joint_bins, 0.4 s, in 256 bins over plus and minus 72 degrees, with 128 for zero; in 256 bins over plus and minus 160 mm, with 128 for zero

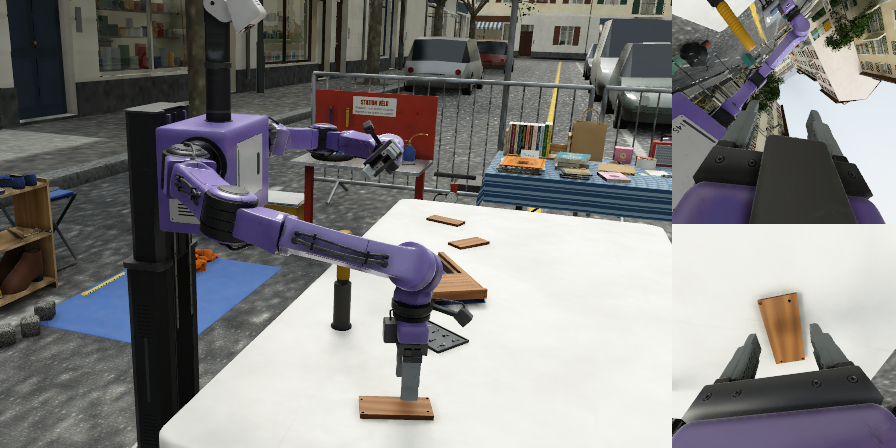R joints 85 57 84 59 64 95 -39, 578 -495 819, 0 -1 -100, 20 -98 1, 70. L joints 75 68 104 118 159 47 -142, 442 58 1093, 0 -100 0, 71 0 71, 70. Torso joints 691. Base. Camera 635 -1515 1392, -18 94 -28, 98 19 3

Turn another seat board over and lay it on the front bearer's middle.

126 123 128 122 129 126 127 190 128 128 128 128 128 128 128 190 128 128 128 128
